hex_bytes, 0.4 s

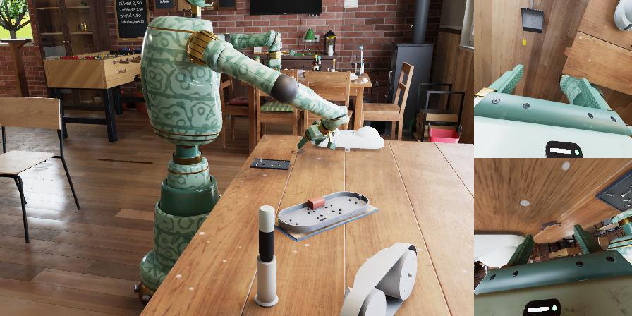R 284 482 1579, -36 69 62, -87 -2 -49, 80. L 197 295 2007, 15 99 3, -16 5 -99, 110. Base. Camera 542, -1 32 95, 100 2 0

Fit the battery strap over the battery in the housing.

80080080080080080045E8008008008008008000007FE7CE901
